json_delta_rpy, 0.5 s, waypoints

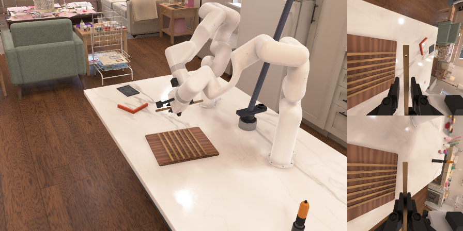R 384 -15 1004, 0 71 -71, 0 71 71, 6. L 492 19 1005, -1 -71 -71, -1 -71 71, 22. Camera 1141 1252 1740, -41 -77 -49, -89 46 2

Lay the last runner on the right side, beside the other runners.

{"right": {"position": {"x": 0.0, "y": 0.1, "z": 0.0}, "grip": 0.00}, "left": {"position": {"x": 0.9, "y": -2.4, "z": -1.1}, "rotation": {"roll": 0.0, "pitch": -0.1, "yaw": 0.1}, "grip": 0.00}}
